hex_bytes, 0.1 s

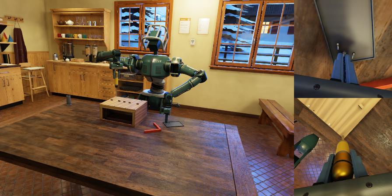R -259 283 1654, 0 100 0, -82 0 -57, 31. L 184 583 1422, 0 100 0, -18 0 -98, 2. Base. Camera 1369, 1 27 96, 100 -5 0

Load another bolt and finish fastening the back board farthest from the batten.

802802806800800800FF57FF7FF7E6800800800FFF800800800
